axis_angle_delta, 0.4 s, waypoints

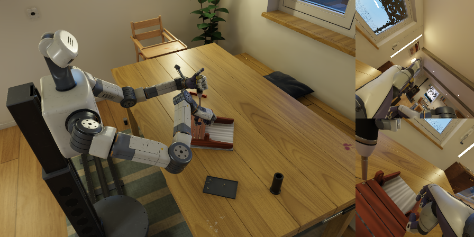R 622 -67 130, 4 4 -100, 96 -28 3, 21, tips 17 22 107, 16 73 108, 6 44 74, -10 40 66, -21 39 59. L 643 38 310, -39 -89 24, -90 31 -32, 0, tips 69 -93 80, 22 -49 86, 5 -43 81, -11 -41 78, -29 -44 74. Base. Camera 132 -1002 1037, 27 73 -63, 92 -40 -7

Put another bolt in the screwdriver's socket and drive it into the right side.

right position: -3.9 -16.3 0.1; rotation: 0.18 -0.10 -0.98 24.6; gripper: 2.1; thumb: 0.0 0.0 0.0; index: 0.0 0.0 0.0; middle: 0.0 0.0 -0.1; ring: 0.0 0.0 0.0; little: 0.0 0.0 0.0
left position: -12.4 -8.6 5.8; rotation: 0.02 0.01 -1.00 11.7; thumb: -0.4 -0.2 0.0; index: 0.0 0.1 -0.3; middle: 0.0 0.0 -0.5; ring: 0.0 0.0 -0.4; little: 0.0 0.0 -0.1
base: 0.0 0.0 0.0
